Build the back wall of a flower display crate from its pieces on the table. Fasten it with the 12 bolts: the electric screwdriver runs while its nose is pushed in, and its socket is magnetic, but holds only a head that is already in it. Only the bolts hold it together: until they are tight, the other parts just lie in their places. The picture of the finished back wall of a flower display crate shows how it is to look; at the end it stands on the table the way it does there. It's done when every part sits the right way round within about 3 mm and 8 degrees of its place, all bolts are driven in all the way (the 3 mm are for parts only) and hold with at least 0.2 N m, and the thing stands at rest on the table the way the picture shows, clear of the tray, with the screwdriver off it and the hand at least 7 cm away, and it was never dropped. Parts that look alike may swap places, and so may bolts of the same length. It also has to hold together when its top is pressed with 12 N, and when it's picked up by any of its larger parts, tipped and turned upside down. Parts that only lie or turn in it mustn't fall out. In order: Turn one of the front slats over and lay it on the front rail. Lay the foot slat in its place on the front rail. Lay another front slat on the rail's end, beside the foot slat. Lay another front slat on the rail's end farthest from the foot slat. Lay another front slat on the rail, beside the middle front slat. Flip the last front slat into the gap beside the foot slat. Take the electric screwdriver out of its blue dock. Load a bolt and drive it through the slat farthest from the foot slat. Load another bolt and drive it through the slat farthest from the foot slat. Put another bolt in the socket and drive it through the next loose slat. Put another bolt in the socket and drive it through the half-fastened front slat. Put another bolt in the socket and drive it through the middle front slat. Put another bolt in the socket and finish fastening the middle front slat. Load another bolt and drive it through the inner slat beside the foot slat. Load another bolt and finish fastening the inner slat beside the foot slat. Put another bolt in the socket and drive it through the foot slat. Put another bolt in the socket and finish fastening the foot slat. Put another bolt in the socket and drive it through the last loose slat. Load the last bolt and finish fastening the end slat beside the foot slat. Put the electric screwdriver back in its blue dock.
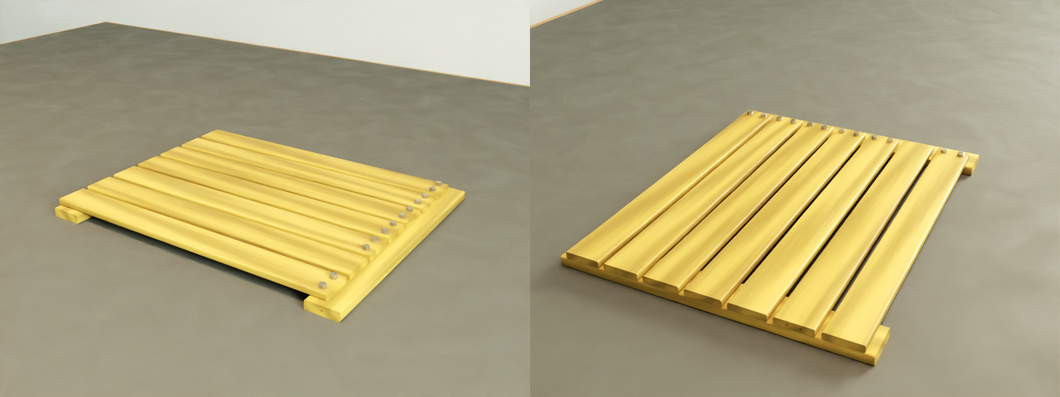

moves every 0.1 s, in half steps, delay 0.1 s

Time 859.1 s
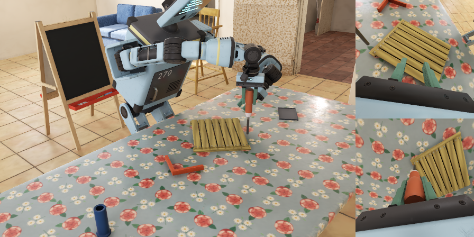C525 R572651594501600502404500526034e495593603 L571672636430567474466500594040e604634726

hold
hold
hold
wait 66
R497498499
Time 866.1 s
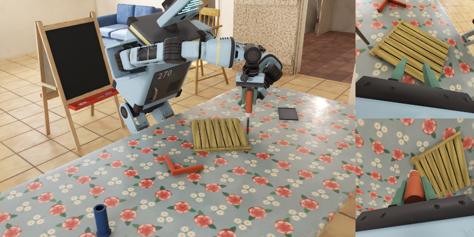C525 R572651594501600502404500526034e495593603 L571672636430567474466500594040e604633726

R490494491500504500500
R479490481500506500500
R461486467500510500500
R445480454500514500500
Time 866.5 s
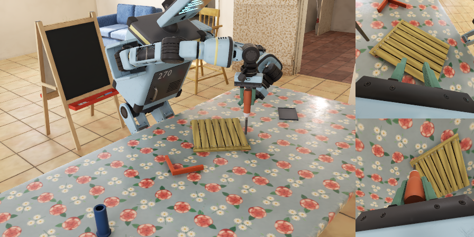C525 R567649590501600502405500531034e490591599 L571672636430567474466500594040e604633726

R433476442502518499500
R426474436500520500500
R423474434501520502500
R423474434501520502500
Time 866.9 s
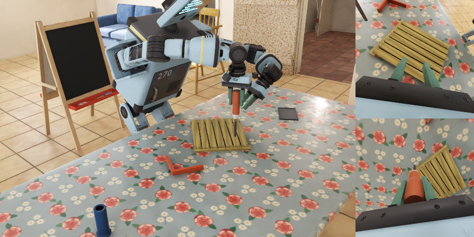C525 R551644577501600502410500544034e475586589 L571672636430567474466500594040e604633726

R423474434500520500500
R423474434500520500500
R423476434500520500500
R424476433500520500500e441488485
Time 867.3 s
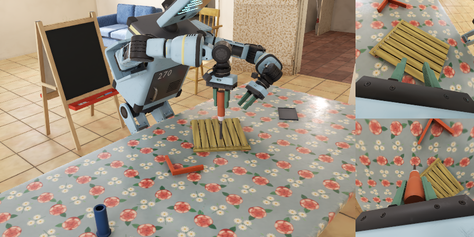C525 R535639562502600502418500557034e460584583 L571672636430567474466500594040e604633726

R424476433500520500500
R423474434500520500500
R423476434500520500500
R424474433500520500500
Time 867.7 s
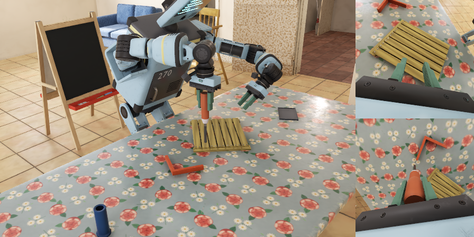C525 R518634547503600502428501569034e448583580 L571672636430567474466500594040e604633726

R423474435499520503500
R423474435499520503500
R425474435500520500500
R423474434500520500500
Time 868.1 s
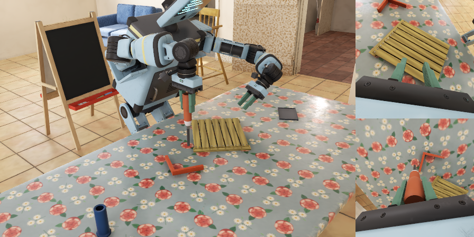C525 R503630535502600502437500578034e442583580 L571672636430567474466500594040e604633726

R428476440500518500500
R437478447498516501500
R454484459498512501500
R470490472500510500500
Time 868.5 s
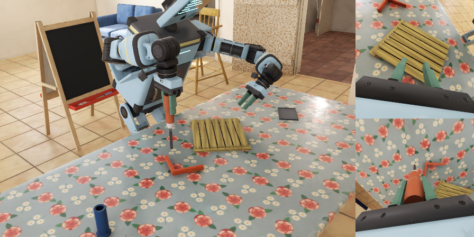C525 R487625521502600501449500586034e438584579 L571672636430567474466500594040e604633726

R485494487
hold
hold
hold
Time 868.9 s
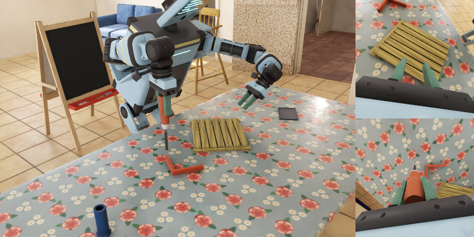C525 R486624520502600502451500587034e439585579 L571672636430567474466500594040e604633726

R500498500
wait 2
B500497500
B500493500
B500488500
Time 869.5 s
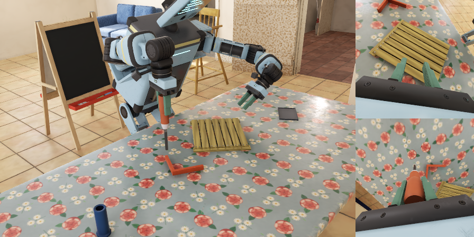C525 R485624519502600501451500587034e438585578 L570672635430567474466500594040e603633725

B500484500
B500481500
B500477500
B500474500
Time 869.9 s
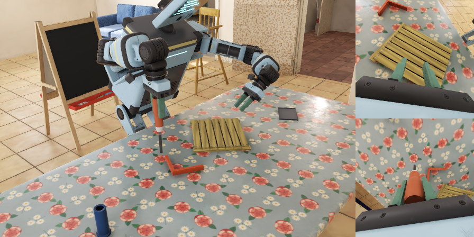C525 R479624513502600501451500587034e432585572 L564672629430567474466500594040e597633720

B500471500
B500469500
B500466500
B500464500
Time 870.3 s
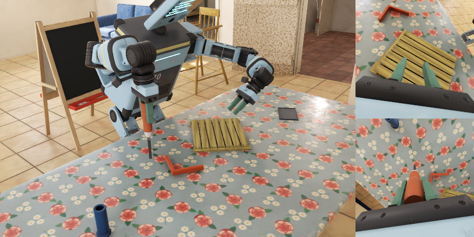C525 R469624504502600501451500587034e423585563 L555672620430567474466500594040e588633710

B501463500
B501463500
L500500500 B500463500
B500462501
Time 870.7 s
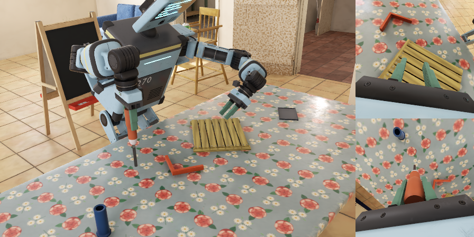C525 R458624492502600502451500587034e411585551 L543672608430567474466500594040e576633698

B500462501
B500464500
B500465500
B500467500
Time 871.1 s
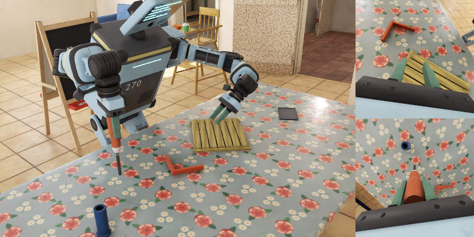C525 R446624480502600502451500587034e400585540 L532672597430567474466500594040e565633687

B500469500
B500472500
B500475500
B500479500
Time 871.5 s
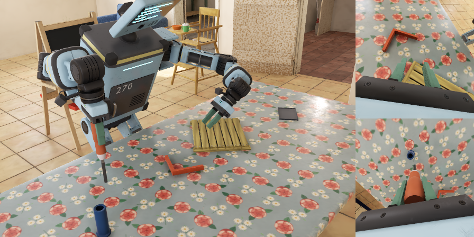C525 R438624472502600502451500587034e393585533 L523672589430567474466500594040e558633680

B500482500
B500486500
B500490500
B500494500
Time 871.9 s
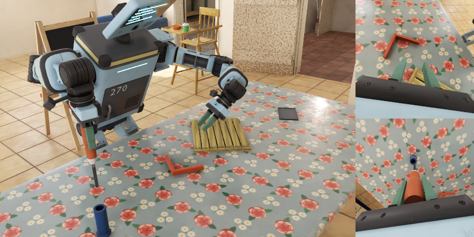C525 R433624467502600502451500587034e387585526 L518672583430567474466500594040e551633674

hold
hold
hold
hold
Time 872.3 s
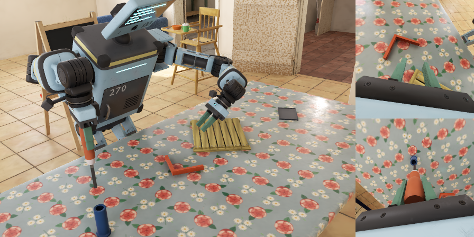C525 R433624467502600502451500587034e386585526 L518672583430567474466500594040e551633674

hold
hold
hold
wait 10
R500502500
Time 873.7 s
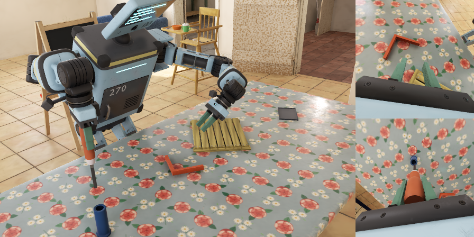C525 R433624467502600502451500587034e386585526 L518672583430567474466500594040e551633674

R500512500
R502524499
R501536497
R501542497
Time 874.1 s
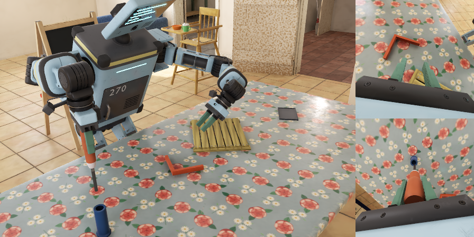C525 R433628467502600501451500587034e385586526 L518672583430567474466500594040e551633674

R501536497
R502524499
R503510501
hold
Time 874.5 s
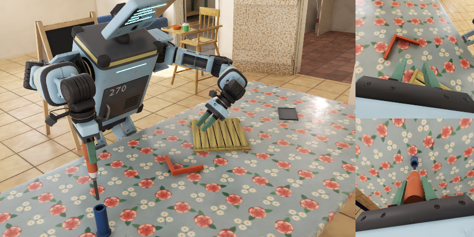C525 R433635466502600502451500587034e384589524 L518672583430567474466500594040e551633674

hold
hold
hold
R500498500
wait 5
R500502500
R500516500
R498534501
